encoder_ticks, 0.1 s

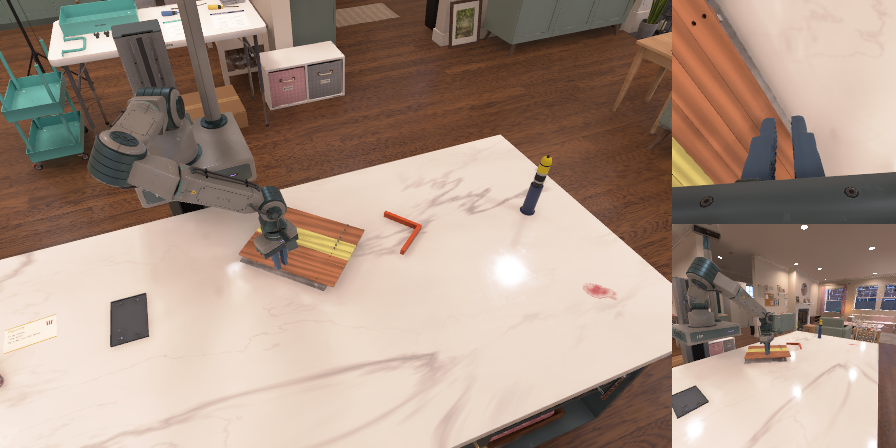R joints 21 73 61 115 -86 56 -111, 469 194 73, 1 2 -100, 32 -95 -1, 12. Torso joints 599. Base. Camera 1300 31 1047, -66 26 -70, 38 92 -1
2288,2873,2739,3354,1074,2681,786,12,599,0,0,2048

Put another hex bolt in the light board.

2382,2840,2719,3441,966,2613,737,12,595,0,0,2048
